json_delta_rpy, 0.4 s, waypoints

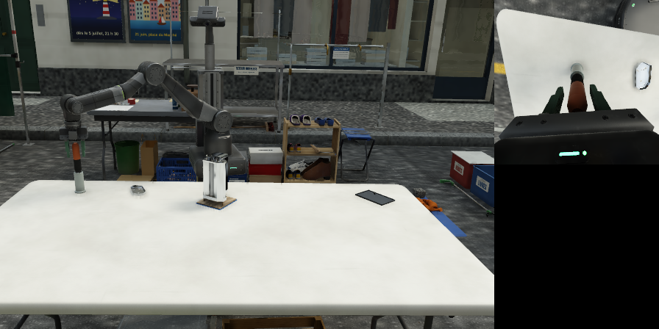R 257 -673 937, 0 0 -100, 0 100 0, 50. Base. Camera 2268 -432 1518, -92 25 -31, 25 97 2

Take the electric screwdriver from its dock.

{"arm": {"position": {"x": -0.7, "y": -0.3, "z": -13.3}}, "base": {"forward": 0.0, "left": -0.1, "turn_left": 0.0}}
